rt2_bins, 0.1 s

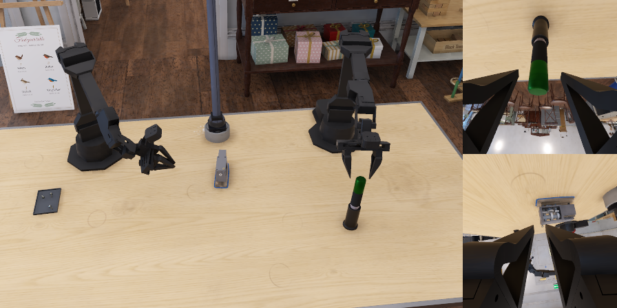R 301 -172 129, -5 81 -58, -99 1 11, 15. L 495 394 199, 48 -8 -87, 17 99 0, 56. Camera 1480 -94 1152, -76 8 -64, 10 99 0

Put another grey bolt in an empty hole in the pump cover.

0 128 111 126 119 130 123 196 128 128 128 128 128 128 39
